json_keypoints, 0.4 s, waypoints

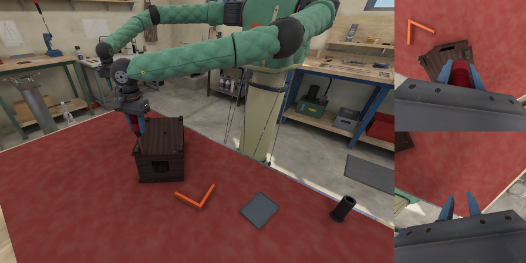R 800 -586 1042, 0 0 -100, 70 -71 0, 30. L 978 -86 1060, 0 0 -100, 34 -94 0, 37. Base. Camera 1266 454 1434, -63 -53 -56, -65 76 1
{"right": {"points": [800.3, -586.2, 1161.7, 782.7, -568.3, 1041.7, 818.0, -603.9, 1041.7]}, "left": {"points": [977.4, -86.3, 1180.4, 987.2, -112.7, 1060.4, 967.9, -59.6, 1060.5]}, "base": [0.0, 0.0, 0.000]}

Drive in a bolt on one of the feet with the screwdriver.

{"right": {"points": [800.5, -586.3, 1161.6, 782.8, -568.2, 1041.7, 818.1, -603.7, 1041.6]}, "left": {"points": [977.4, -86.3, 1176.3, 981.0, -95.6, 1056.3, 974.2, -76.8, 1056.3]}}
